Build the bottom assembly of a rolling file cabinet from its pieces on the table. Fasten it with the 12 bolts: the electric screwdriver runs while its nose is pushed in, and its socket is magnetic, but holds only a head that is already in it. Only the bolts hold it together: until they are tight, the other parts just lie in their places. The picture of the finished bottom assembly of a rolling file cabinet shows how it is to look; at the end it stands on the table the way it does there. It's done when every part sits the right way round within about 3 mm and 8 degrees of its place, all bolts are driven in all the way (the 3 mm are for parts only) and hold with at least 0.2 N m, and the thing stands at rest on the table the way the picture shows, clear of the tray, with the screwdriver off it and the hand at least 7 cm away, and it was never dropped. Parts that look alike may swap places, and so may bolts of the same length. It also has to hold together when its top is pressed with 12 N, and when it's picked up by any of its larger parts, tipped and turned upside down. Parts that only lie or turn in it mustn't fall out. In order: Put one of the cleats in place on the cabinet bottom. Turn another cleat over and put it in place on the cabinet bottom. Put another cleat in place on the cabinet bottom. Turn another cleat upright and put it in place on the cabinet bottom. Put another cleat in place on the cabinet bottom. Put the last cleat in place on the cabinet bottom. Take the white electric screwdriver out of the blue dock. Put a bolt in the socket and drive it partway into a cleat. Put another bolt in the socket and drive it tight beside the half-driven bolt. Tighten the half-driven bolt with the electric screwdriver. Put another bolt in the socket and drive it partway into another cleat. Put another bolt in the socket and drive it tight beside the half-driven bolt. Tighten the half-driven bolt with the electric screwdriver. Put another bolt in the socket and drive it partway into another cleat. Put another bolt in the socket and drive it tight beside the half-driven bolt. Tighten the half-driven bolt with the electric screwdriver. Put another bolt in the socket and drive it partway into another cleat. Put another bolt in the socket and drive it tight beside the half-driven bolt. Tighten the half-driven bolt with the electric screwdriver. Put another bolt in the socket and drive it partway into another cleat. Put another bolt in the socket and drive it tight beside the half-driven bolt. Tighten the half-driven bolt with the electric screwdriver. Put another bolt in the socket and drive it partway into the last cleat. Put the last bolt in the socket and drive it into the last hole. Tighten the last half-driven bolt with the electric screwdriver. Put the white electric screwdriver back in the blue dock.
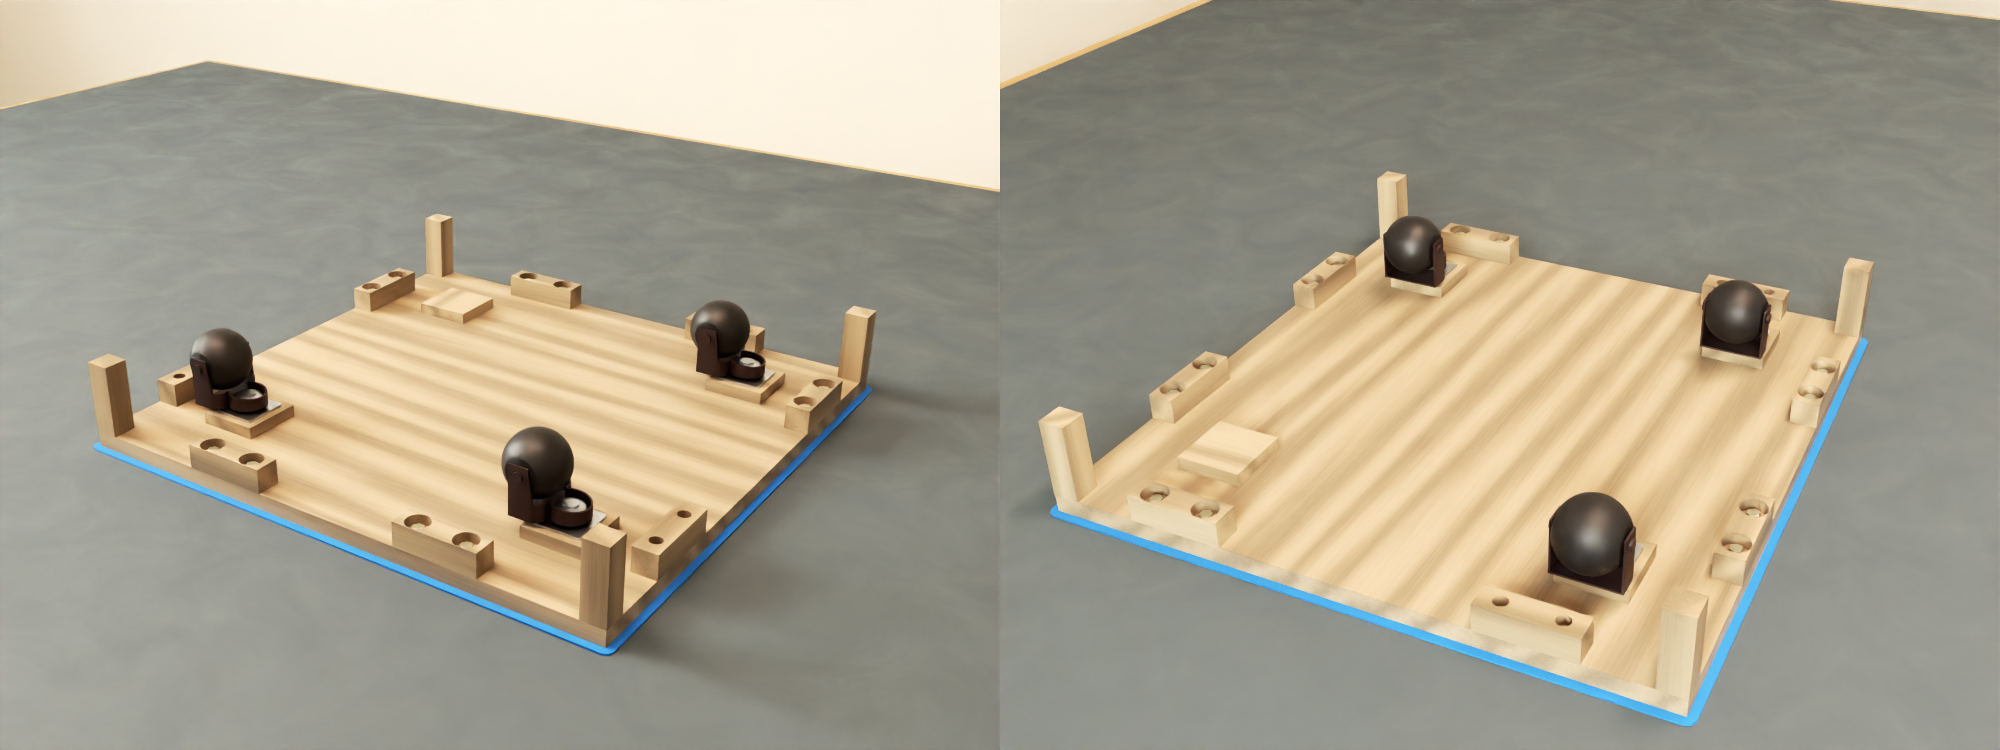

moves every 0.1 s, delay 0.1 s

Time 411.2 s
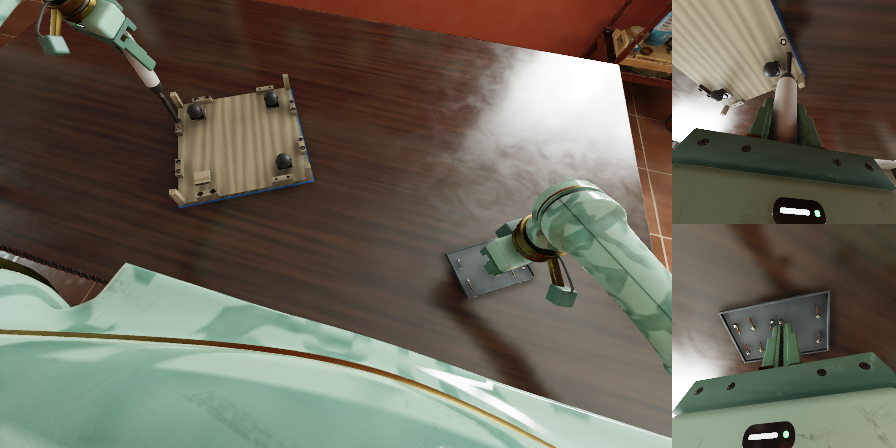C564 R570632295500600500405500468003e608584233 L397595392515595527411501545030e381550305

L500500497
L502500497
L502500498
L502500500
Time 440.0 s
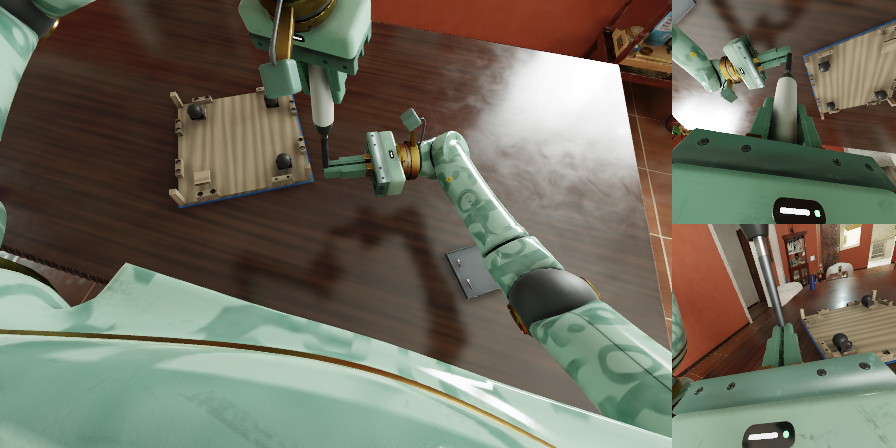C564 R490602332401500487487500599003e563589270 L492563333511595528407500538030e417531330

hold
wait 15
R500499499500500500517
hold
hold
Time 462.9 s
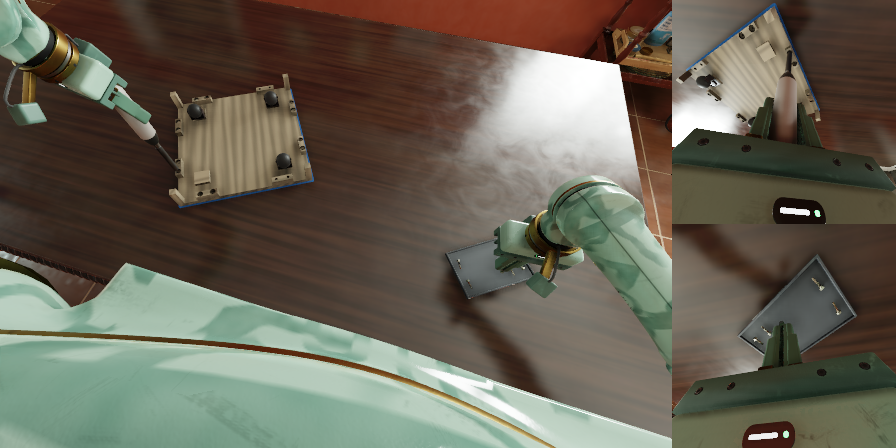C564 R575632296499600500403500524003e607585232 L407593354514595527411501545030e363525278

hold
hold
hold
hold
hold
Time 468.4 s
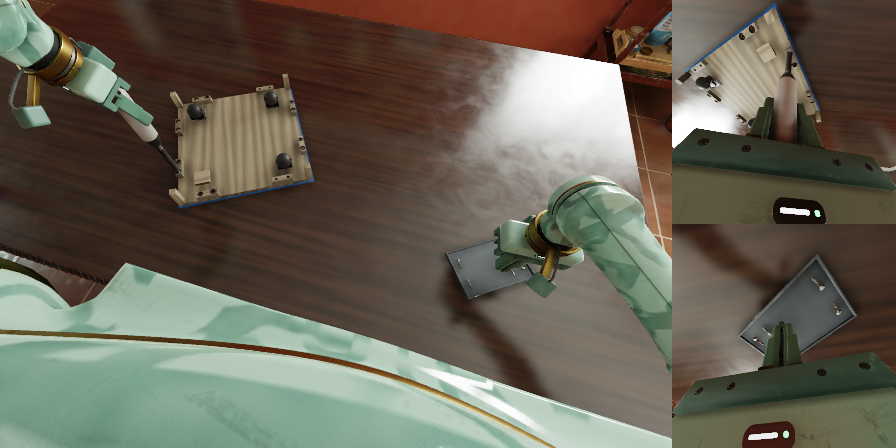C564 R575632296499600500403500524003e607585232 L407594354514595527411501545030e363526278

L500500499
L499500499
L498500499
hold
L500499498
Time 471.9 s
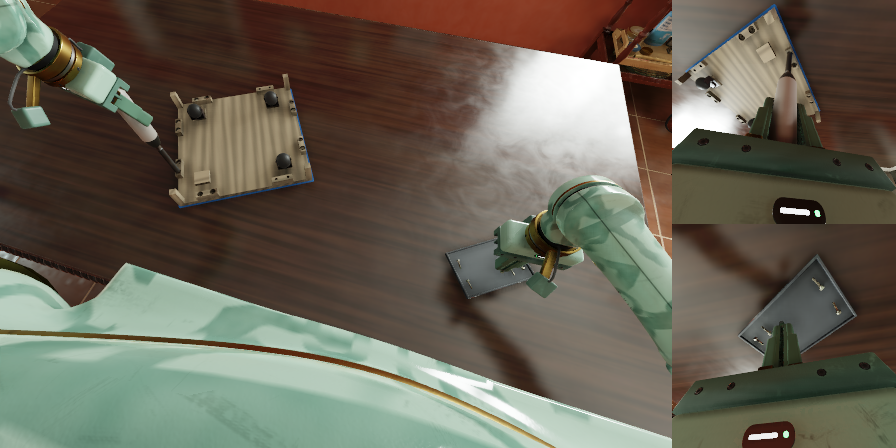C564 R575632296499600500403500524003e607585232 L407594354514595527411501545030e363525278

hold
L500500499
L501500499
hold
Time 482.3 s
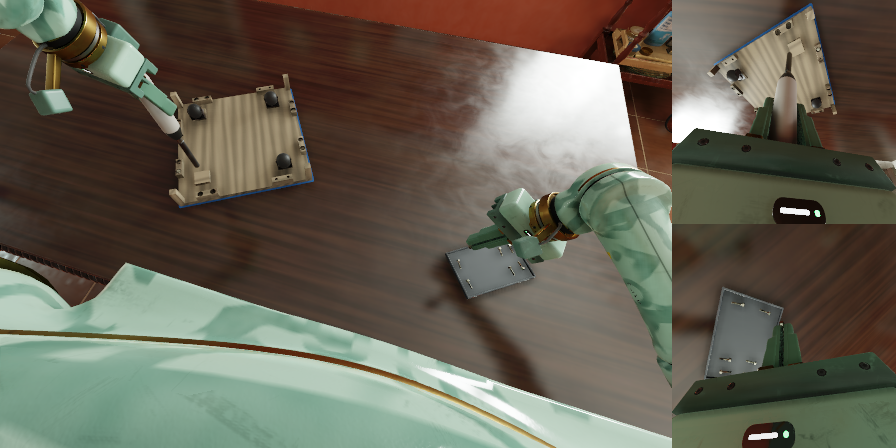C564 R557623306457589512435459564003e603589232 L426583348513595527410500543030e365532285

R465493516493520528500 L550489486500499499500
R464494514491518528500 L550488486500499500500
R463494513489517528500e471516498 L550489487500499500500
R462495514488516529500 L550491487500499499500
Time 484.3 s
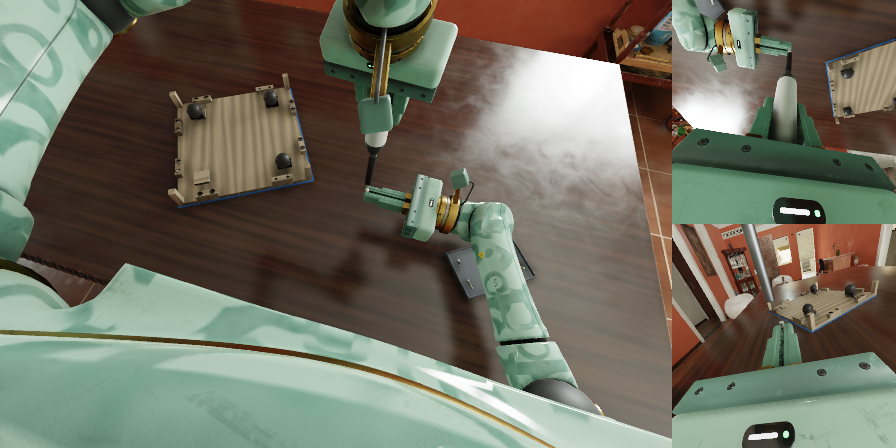C564 R509613326405501530530500595003e565605238 L510566326512595528407500537030e437531332

hold
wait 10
L500500499
L500505501
L501511502e502513499
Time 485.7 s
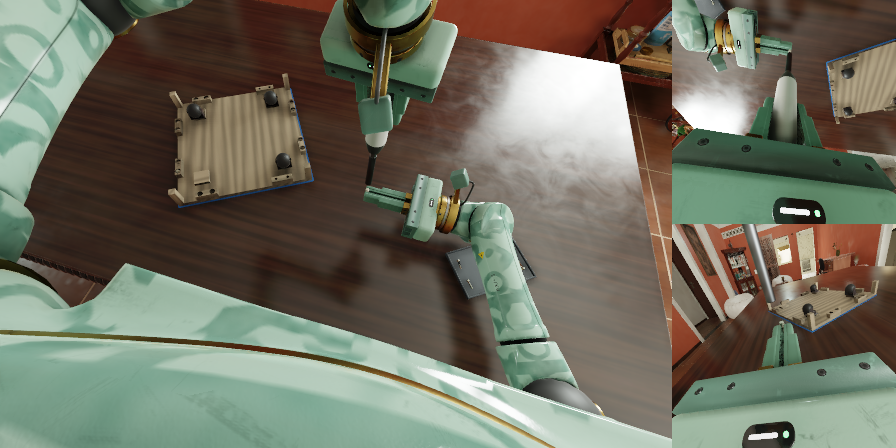C564 R509613326405501530530500595003e565605238 L510566327512595529407500537030e437531332

L501512502
L501510501501499500500
L500508500
L500506500500500500500
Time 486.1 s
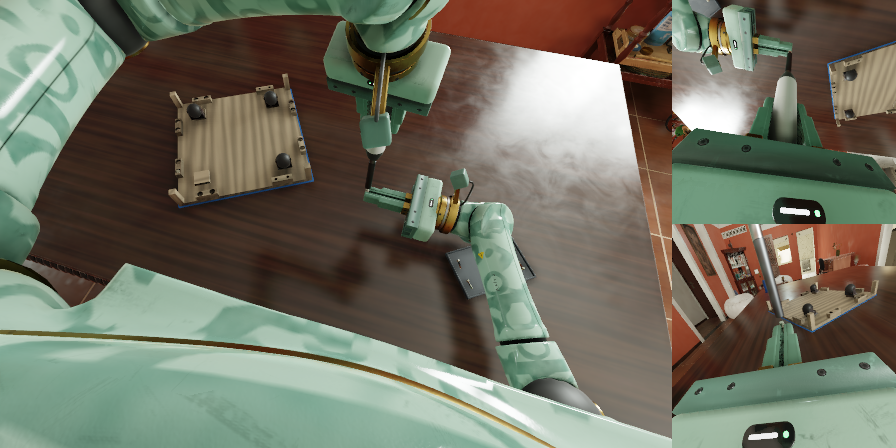C564 R509613326405501530530500595003e565605238 L511572328511595529407500537030e437536332

L500504500
L500503500
L500504499
R500498499501499500509 L500504499
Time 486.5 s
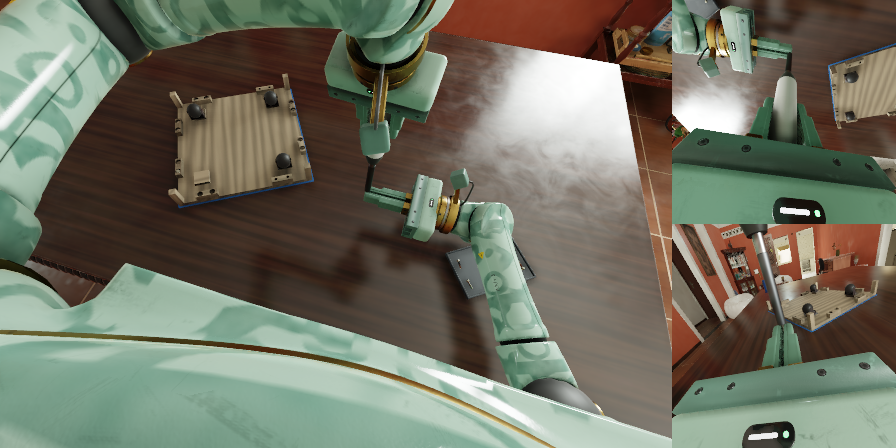C564 R509613326405501530530500595003e565605238 L511574328511595528407500537030e437538332

L500504499
R499498500500500501500 L500504500
L499504499
R499497499
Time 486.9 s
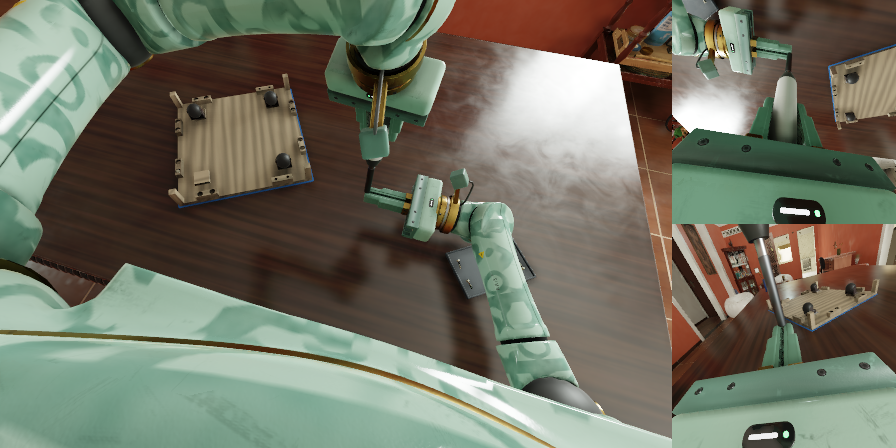C564 R509614326404501529529500596003e565605238 L511575328511595529407500537030e437539332

L500502498
L501501498
L500498499
L500497500
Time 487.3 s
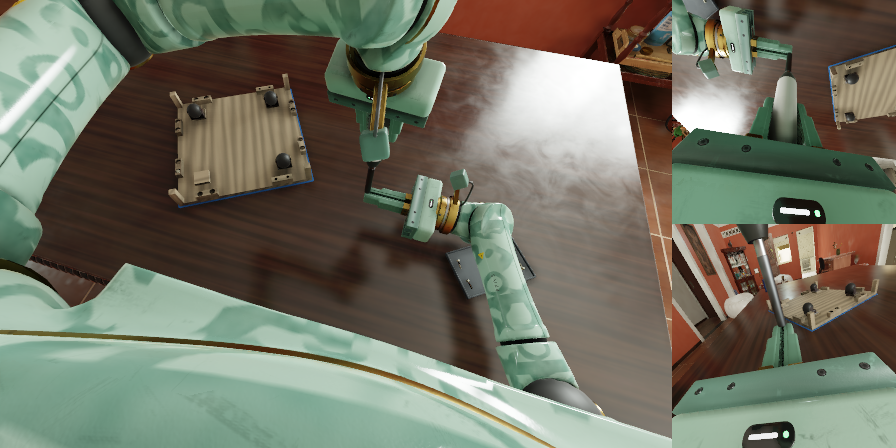C564 R509613326404501530530500596003e565605238 L511575327511595529407500537030e437539332

R500500499500500500500
R500500499 L500501499
hold
hold
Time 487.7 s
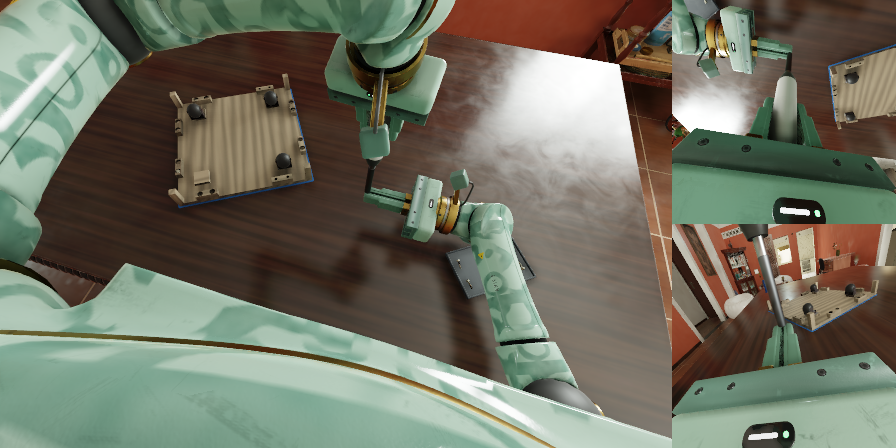C564 R509613326405501530530500595002e565605237 L511574327511595529407500537030e437539332

hold
hold
hold
L500499500
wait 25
R500499500500500500518
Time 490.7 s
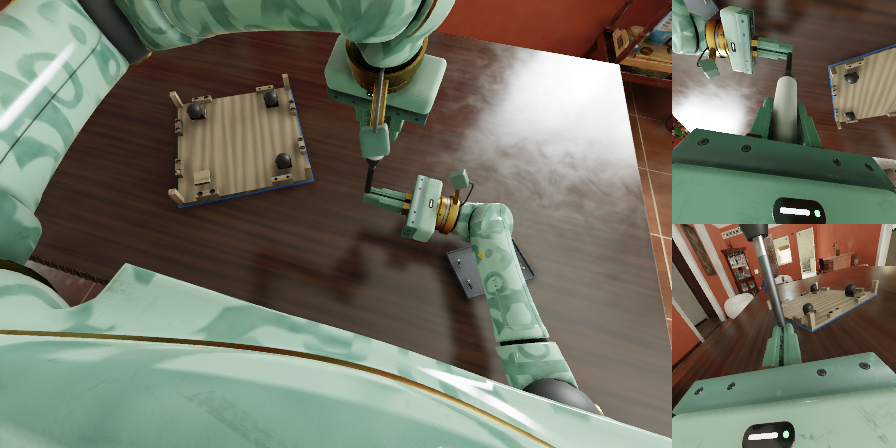C564 R509613326405501530530500595002e565605237 L511574328511595529407500537030e437539332

hold
hold
R500500499
R504501498 L499494500500501500500
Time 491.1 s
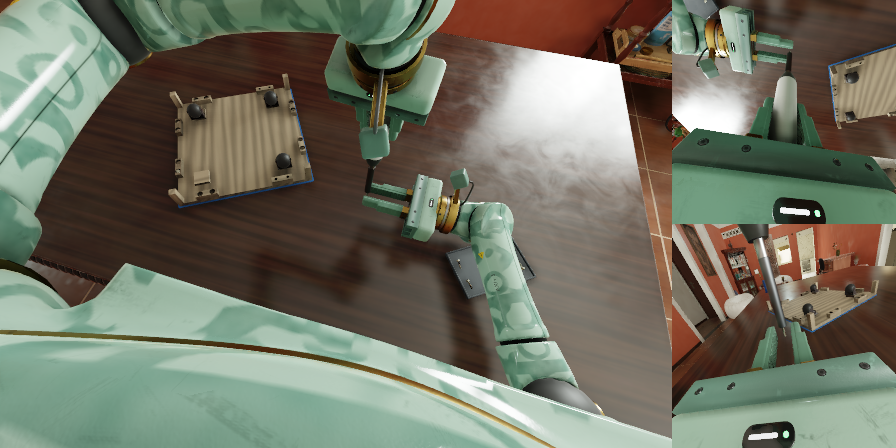C564 R509613326405501530530500596020e565605238 L511574328511595529407500537030e437539332

R512502495 L498486500
R521503492503500496500 L490483502
R528504490508499490500 L473490507
R532505490513498484500 L459497512e457508495
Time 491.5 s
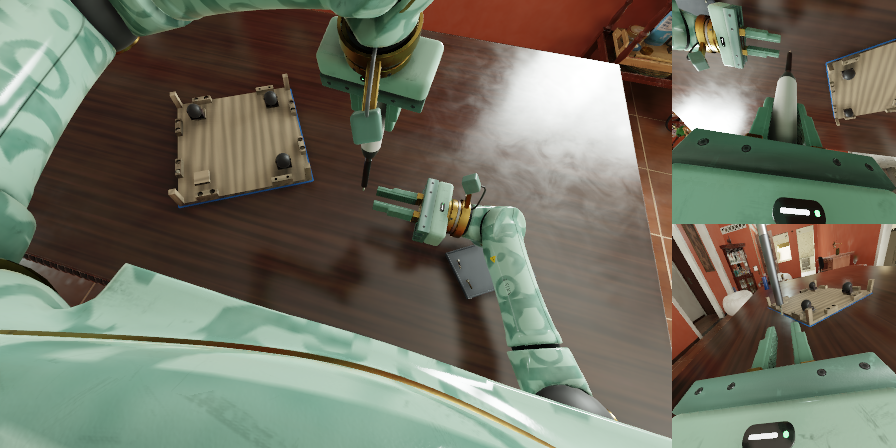C564 R516614324405504530530496595020e568605236 L507570329512595529407500538030e435535332

R534506490517497477500 L452502514500501500500
R535506490520495473500e526494492 L451504513
R535506489521492472500 L451505513500501501500
R535505489520489472497 L451507514500501501500
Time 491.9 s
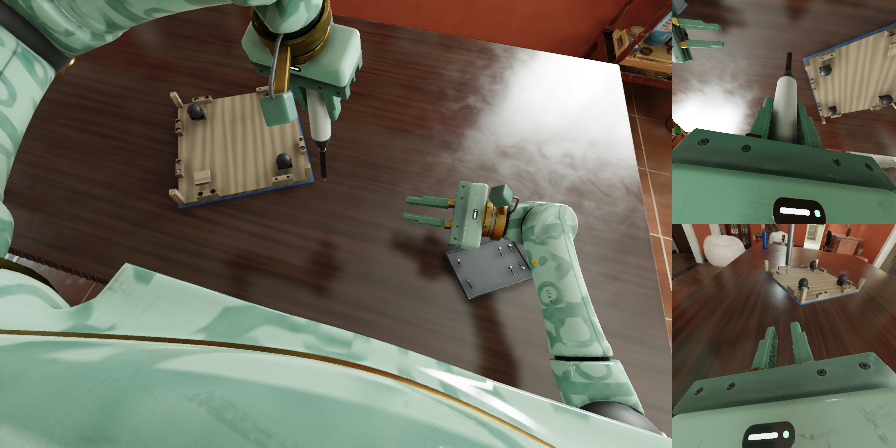C564 R530617320409529529517463591020e579603232 L488571334513595529408501539030e415540328

R535504489519487472509 L451508515500501500500
R534503489518486472497e522489499 L452508514500501500500e455514471
R533504490517484473500 L452508514500501501500
R533505491516482473497 L452508514501501501500
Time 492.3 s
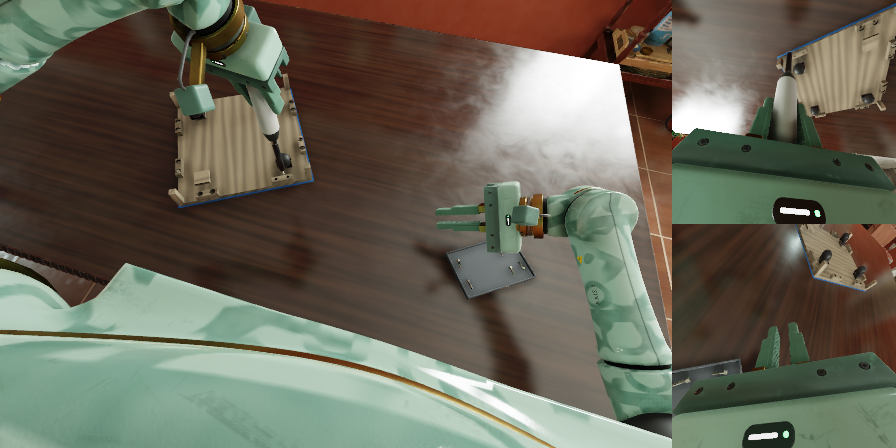C564 R545619315422557524480439577014e590598230 L467575341514595528409501541030e394545318

R533505490514480473500 L453507514
R532505489512478474497 L453507514500501501500
R532505488511477475500e516488502 L452507514
R532506487509476475500 L451506515500501500500
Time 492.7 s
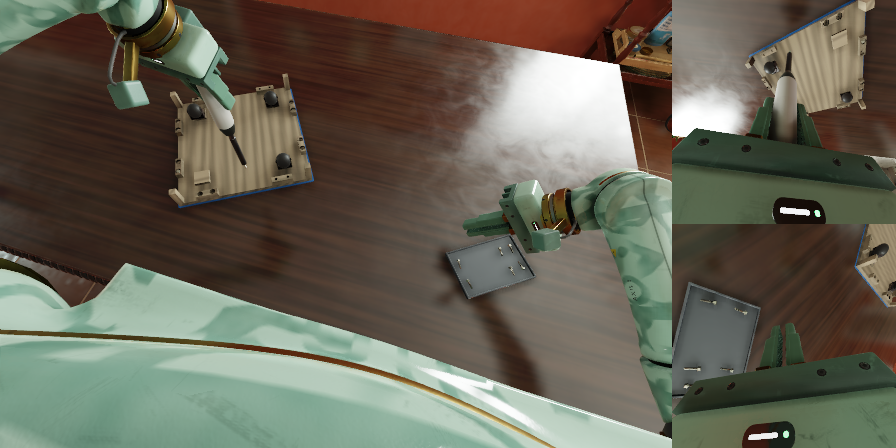C564 R559621311442580518436442551007e599593231 L447578347513595528409500542030e378545303

R532505487507475476500 L449504516501501500500
R532506487505473476500 L448505517
R530506488504472477500e509491503 L448507517500501501500
R529507488501473478500 L451508515500502501500
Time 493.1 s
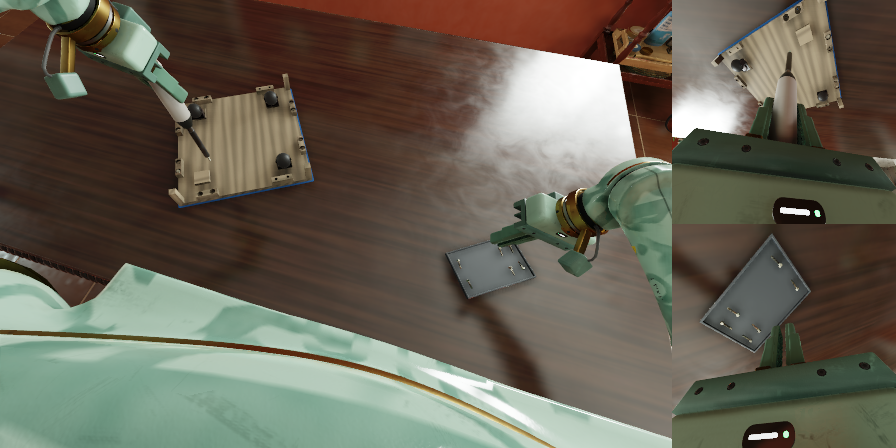C564 R572624305469594510407468515007e605587231 L426581354514595528410501543030e368536289

R528508488499474479500 L455506513
R525508489498477483500 L464504509
R518506492498483488500 L476502505
R512503496498489492500e500500501 L486501502
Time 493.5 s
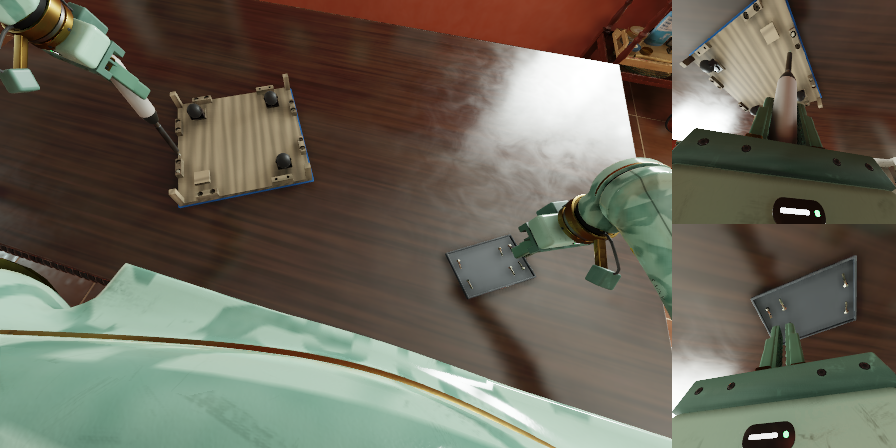C564 R583627301493600502402494480007e608584231 L409584359514595528411500545030e364529282

R507501497499494495500 L492500501
R504500498499497497500 L496500501
L498499500
hold
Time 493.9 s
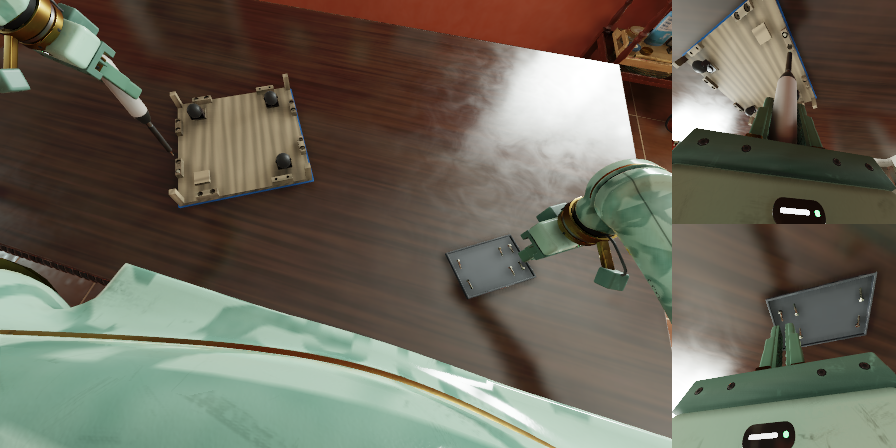C564 R586628300500600500404500472007e608584232 L405585360514595528410500545030e364527281

R500500499
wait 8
R500501499
R500509499
R501515498
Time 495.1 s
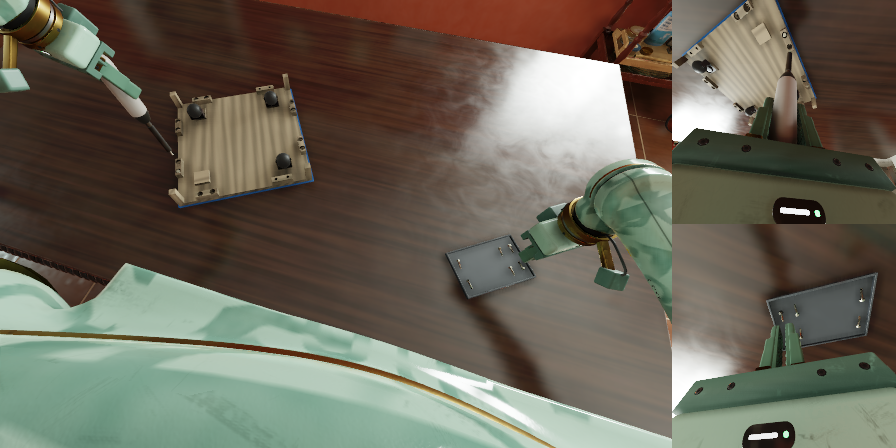C564 R586628299500600500404500472007e608584232 L405585360514595528410500545030e364527281

R500513498
R500509499501500500500
R499506500
R500505500
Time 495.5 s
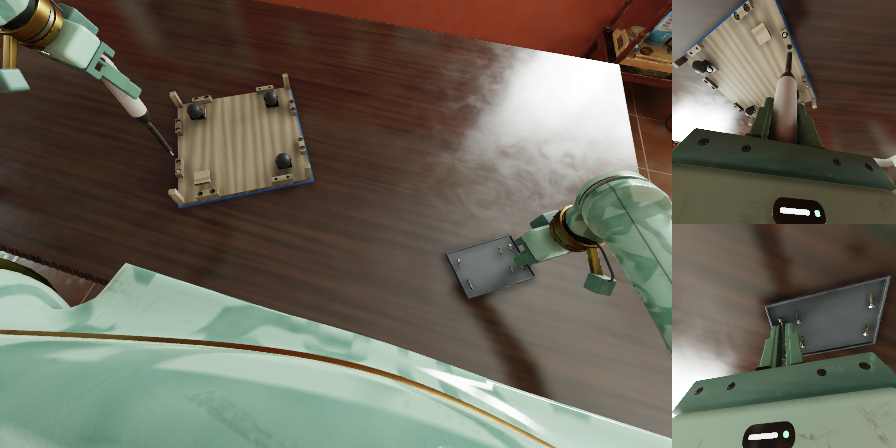C564 R586633299500600500404500472007e606586230 L405585360514595528410500545030e364527281

R500505499
R500505499
hold
hold
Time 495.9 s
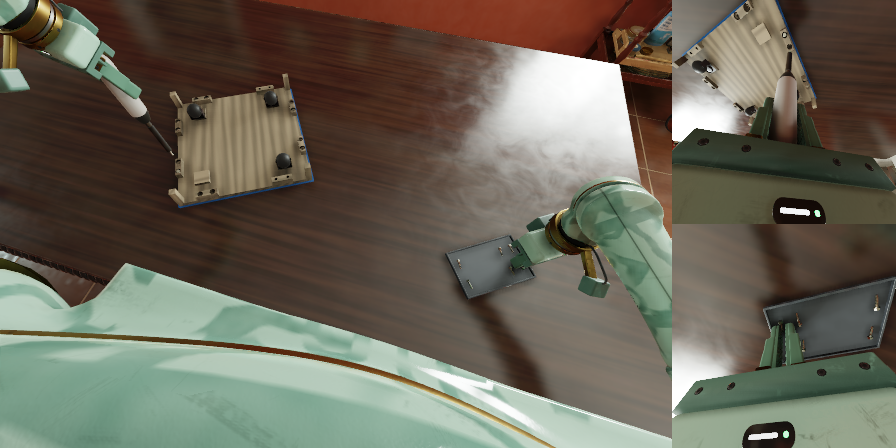C564 R586636299500600501404500472007e605587229 L405585360514595528410500545030e364527281

R500500499
hold
hold
R500500499500500500497
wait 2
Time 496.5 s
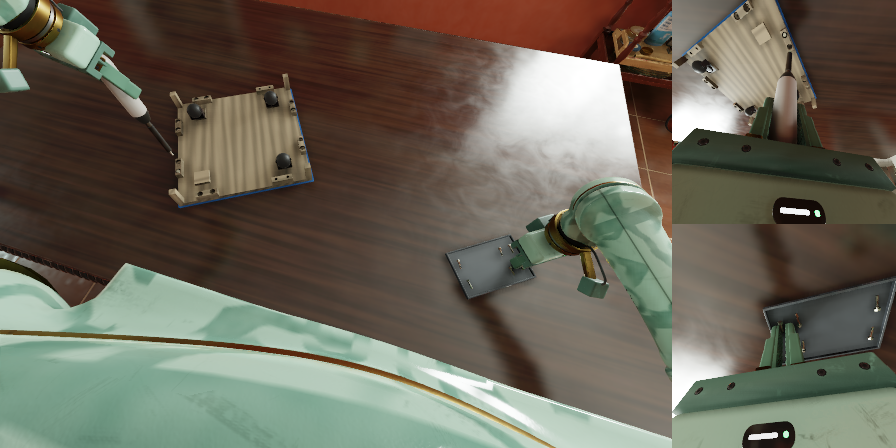C564 R586636299500600501404500472002e605588229 L405585360514595528410500545030e364527281

R500500500
R500500500500500500497
hold
hold
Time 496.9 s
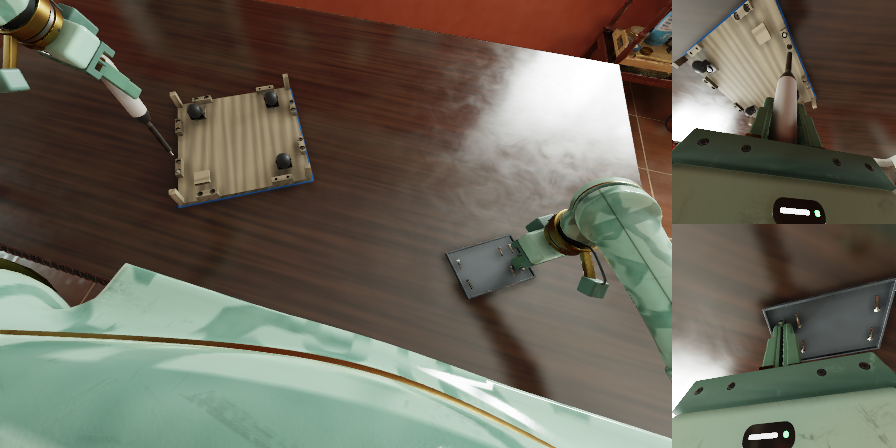C564 R586636299500600501404500472002e605587229 L405585360514595528410500545030e364527281

R500500500500500500504
hold
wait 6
R500499499500500501509
R500495499
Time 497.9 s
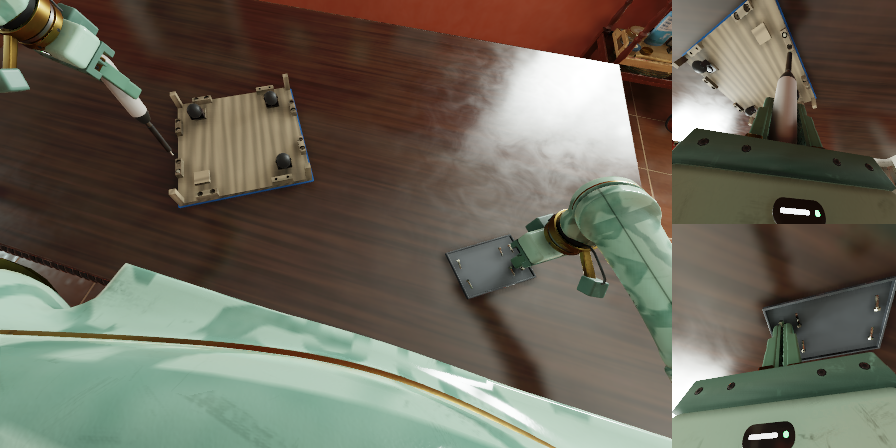C564 R586636299500600500404500472002e605587229 L405585360514595528410500545030e364527281

R501490499
R501489500500500499509e502498502
R500492501
R500496501500500500500
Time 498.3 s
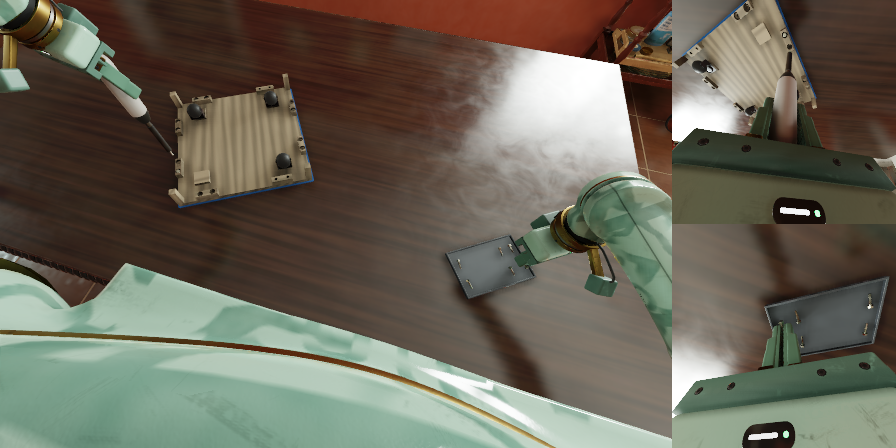C564 R586632299500600500404500472003e606586230 L405585360514595528410500545030e364527281

hold
L500499499500501500500
R500499499
hold
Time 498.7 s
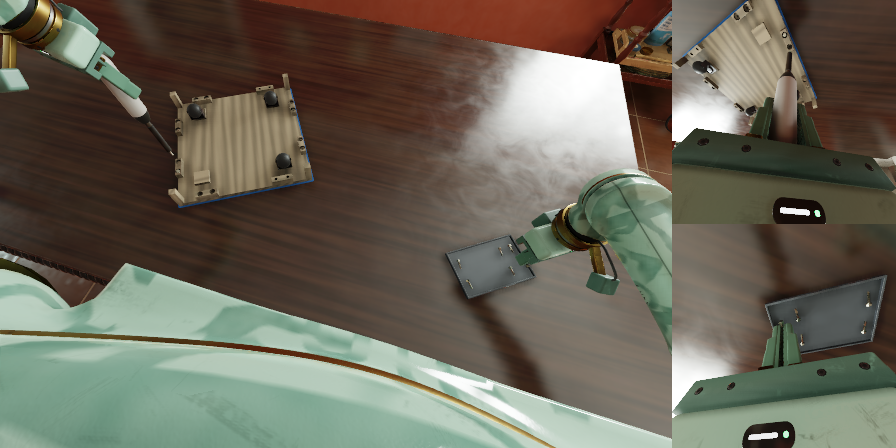C564 R586632299500600500404500472003e606586230 L405585360514595528411500545030e364527281

hold
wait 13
L501501499
L501508498
L502514498
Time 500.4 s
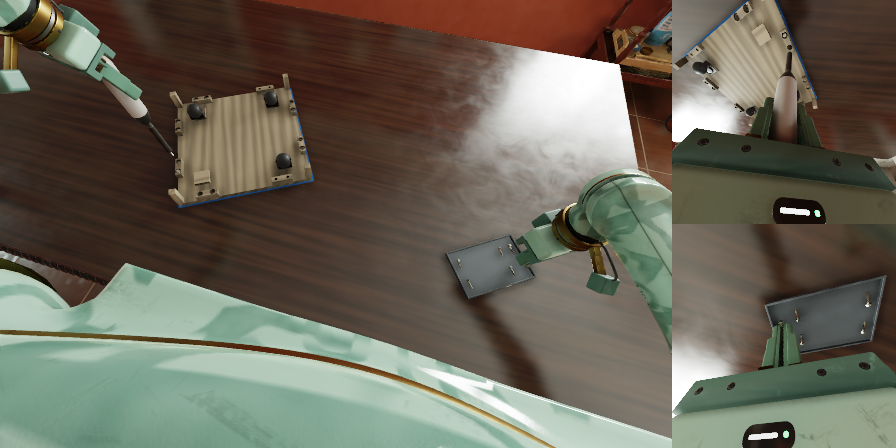C564 R586632299500600500404500472003e607586230 L405586360514595528411500545030e364527281

L501514498
L501510499
L500505499
L500502499
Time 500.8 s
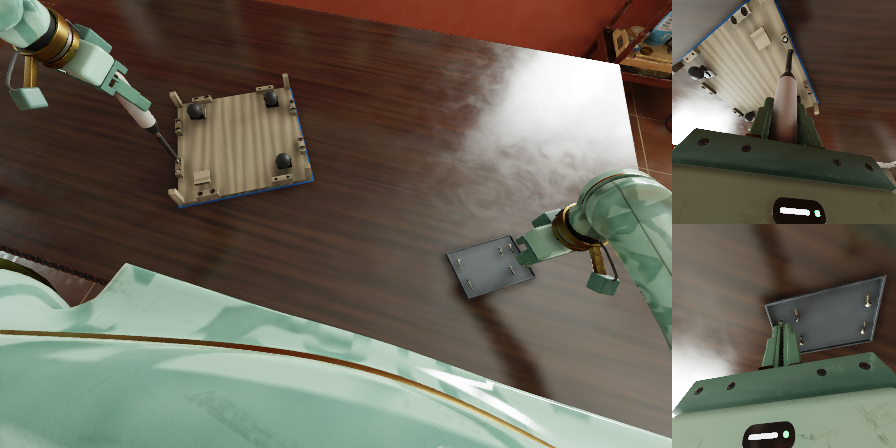C564 R586631299500600500404500472003e607586230 L406591360514595528411500545030e364528281

hold
L499500500
L499500501
hold
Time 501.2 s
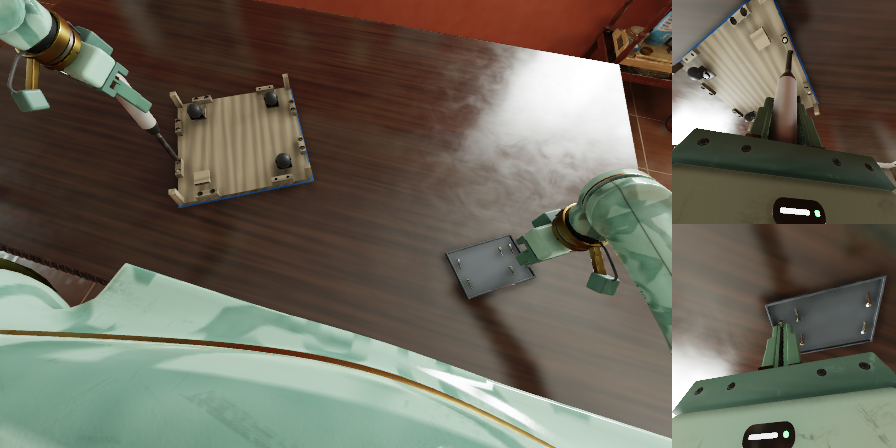C564 R586632299500600501404500472003e607586230 L406592360514595528411500545030e364528281

L499500500
L498500499
hold
L500499498
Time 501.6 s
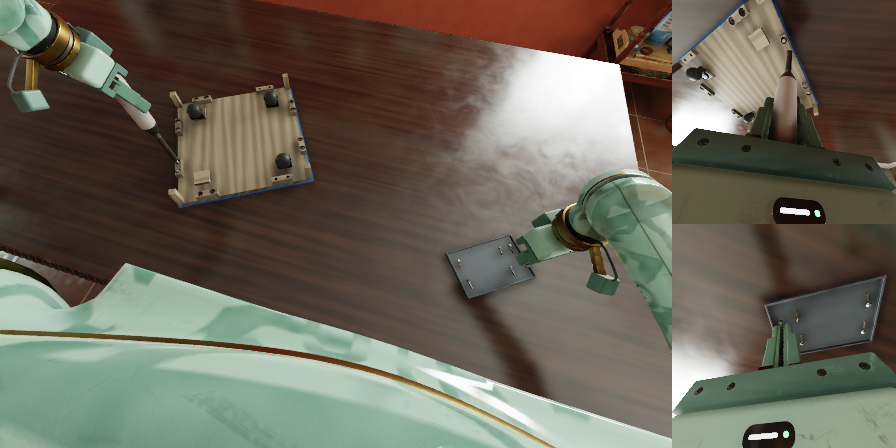C564 R586632299500600500404500472003e607586230 L405592360514595528411500545030e364528281

L502499498
L503498499
L502498501
L501499501
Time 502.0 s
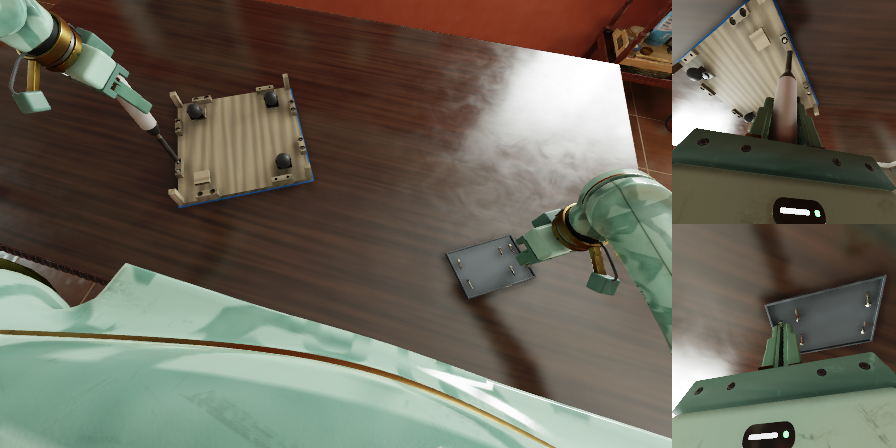C564 R586631299500600500404500472003e607586230 L406592360514595528411500545030e364528281

hold
L499499499
L499500498
hold
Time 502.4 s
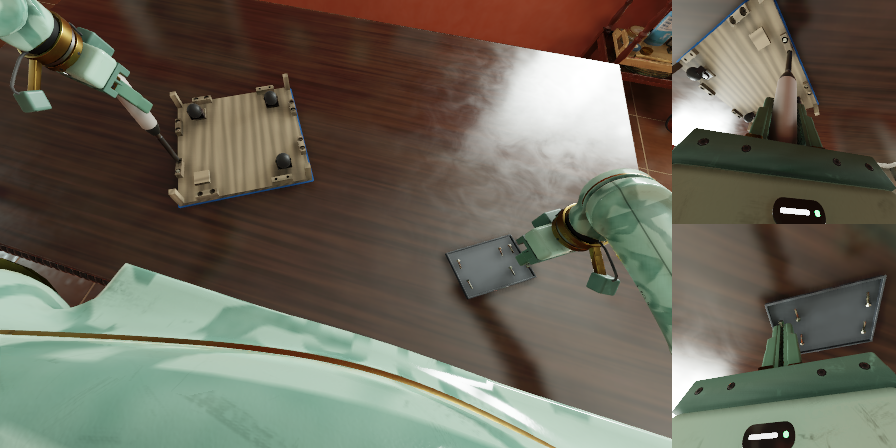C564 R586632299500600500404500472003e607586230 L406592360514595528411500545030e364529282

hold
hold
hold
hold
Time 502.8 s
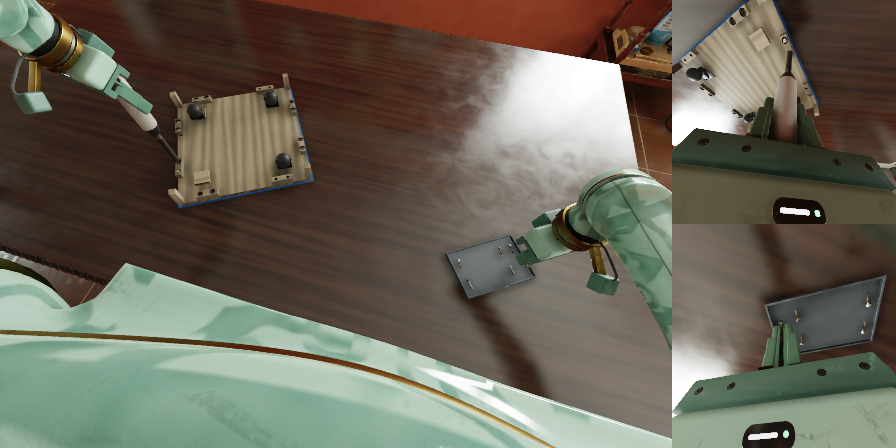C564 R586632299500600500404500472003e607586230 L406593360514595528411500545030e364529281

hold
hold
hold
hold
